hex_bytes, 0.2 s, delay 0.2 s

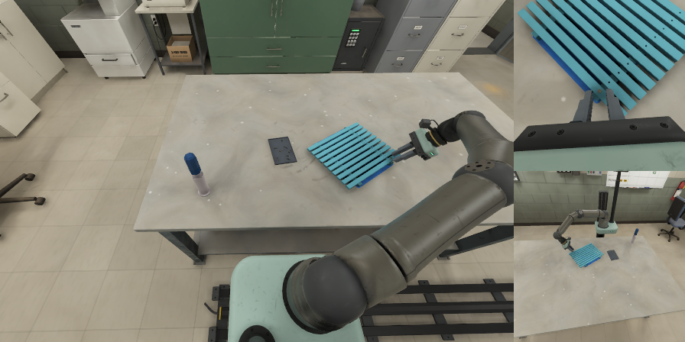R 566 630 515, -52 85 7, 13 0 99, 22. Base. Camera 674, 0 82 57, 100 0 0

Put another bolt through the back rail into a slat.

99E80A82E8506C3898D62800800800
